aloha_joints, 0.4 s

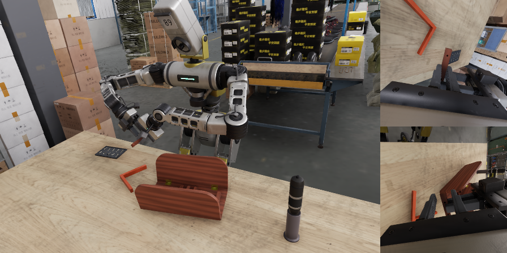R joints 66 67 -75 123 -71 55 43, 351 -117 938, -2 70 -71, -2 71 71, 36. L joints 70 24 -79 108 -101 53 81, 381 -102 938, 2 -70 -71, 1 -71 70, 12. Torso joints 392. Base. Camera 1087 664 1462, -74 -52 -43, -53 84 -10
[1.220, 0.417, -1.382, 1.886, -1.755, 0.931, 1.413, 0.11, 1.148, 1.171, -1.308, 2.153, -1.236, 0.952, 0.753, 0.33, 0.392, 0.000, 0.000, 0.000]

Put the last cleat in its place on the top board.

[1.229, 0.418, -1.379, 1.870, -1.727, 0.949, 1.397, 0.00, 1.213, 1.293, -1.235, 2.149, -1.127, 1.111, 0.695, 0.33, 0.392, 0.000, 0.000, 0.000]
